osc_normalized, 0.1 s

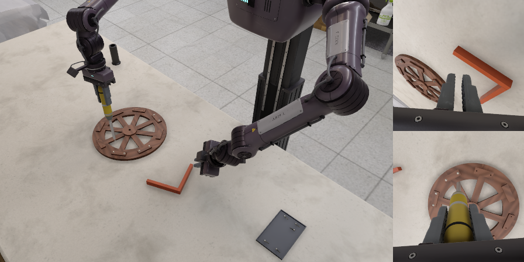R 549 -313 998, 7 14 -99, 18 -97 -13, 29. L 434 42 854, -1 -65 -76, 71 54 -46, 9. Base. Camera 950 569 1739, -50 -51 -70, -71 70 -1

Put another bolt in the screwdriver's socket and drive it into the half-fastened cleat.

[0.065, -0.053, -0.024, -0.032, 0.017, -0.068, 1.00, -0.027, 0.146, -0.001, 0.077, 0.144, 0.212, 0.82, 0.000, 0.000, 0.000]
